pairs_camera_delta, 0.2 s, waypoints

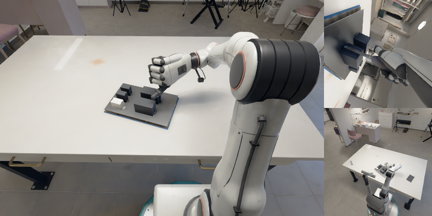R -68 -154 689, -87 -17 46, -45 65 -61, 0, tips 92 136 113, 30 50 105, 8 47 83, -16 49 84, -40 55 68. Base. Head 0 50. Camera 592, 0 -64 -77

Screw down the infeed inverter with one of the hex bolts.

position x=-2 y=+3 z=+1 rotation rx=+0.7 ry=-0.3 rz=+0.0 thumb thumb_x=-1 thumb_y=+0 thumb_z=+1 index index_x=+0 index_y=+1 index_z=-5 middle middle_x=-1 middle_y=+3 middle_z=-1 ring ring_x=-1 ring_y=+3 ring_z=-3 little little_x=+0 little_y=+0 little_z=+0 | base forward=+0 left=+0 turn_left=+0.0 | head pan=+0.6 tilt=+0.4
